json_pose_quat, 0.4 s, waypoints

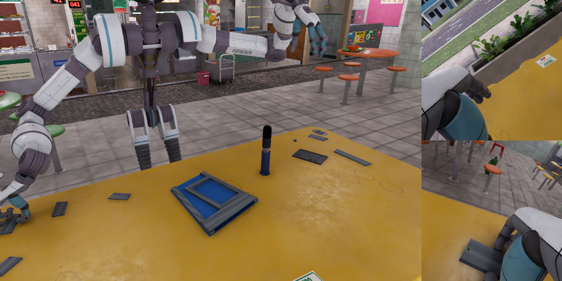R 453 -687 758, 16 -5 -99, -18 -98 2, 26, tips 24 26 132, 25 91 135, 9 55 93. L 610 478 1298, 0 0 -100, -100 0 0, 119, tips 21 14 152, 30 -130 154, 6 -130 154. Base. Camera 1529 -368 1458, -83 38 -42, 43 90 -3
{"right": {"position": [0.453, -0.687, 0.758], "rotation": [0.016, 0.993, -0.088, 0.083], "gripper": 0.026, "thumb": [0.024, 0.026, 0.132], "index": [0.025, 0.091, 0.135], "middle": [0.009, 0.055, 0.093]}, "left": {"position": [0.610, 0.478, 1.298], "rotation": [0.000, 0.708, -0.706, -0.001], "gripper": 0.119, "thumb": [0.021, 0.014, 0.152], "index": [0.030, -0.130, 0.154], "middle": [0.006, -0.130, 0.154]}, "base": [0.000, 0.000, 0.000]}

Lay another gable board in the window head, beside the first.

{"right": {"position": [0.452, -0.687, 0.755], "rotation": [0.018, 0.993, -0.088, 0.078], "gripper": 0.027, "thumb": [0.024, 0.026, 0.134], "middle": [0.009, 0.054, 0.092]}, "left": {"position": [0.611, 0.476, 1.299], "rotation": [0.000, 0.708, -0.706, -0.003]}, "base": [0.001, -0.001, 0.000]}
